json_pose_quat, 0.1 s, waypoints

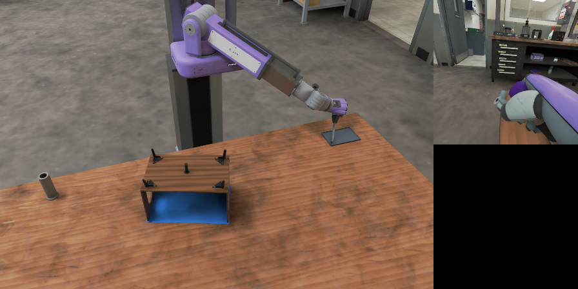R 366 561 50, -50 32 -80, 33 93 17, 0, tips 36 65 102, 19 32 74, 5 29 74, -8 26 69, -20 27 68. Base. Camera 1567 -364 1031, -74 20 -64, 29 96 -3
{"arm": {"position": [0.366, 0.561, 0.050], "rotation": [0.284, -0.133, -0.940, -0.131], "gripper": 0.000, "thumb": [0.036, 0.065, 0.102], "index": [0.019, 0.032, 0.074], "middle": [0.005, 0.029, 0.074], "ring": [-0.008, 0.026, 0.069], "little": [-0.020, 0.027, 0.068]}, "base": [0.000, 0.000, 0.000]}

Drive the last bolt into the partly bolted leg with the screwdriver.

{"arm": {"position": [0.368, 0.553, 0.049], "rotation": [0.285, -0.125, -0.942, -0.128], "thumb": [0.034, 0.068, 0.100], "index": [0.020, 0.031, 0.067], "middle": [0.006, 0.028, 0.073], "ring": [-0.009, 0.029, 0.053], "little": [-0.018, 0.027, 0.054]}}
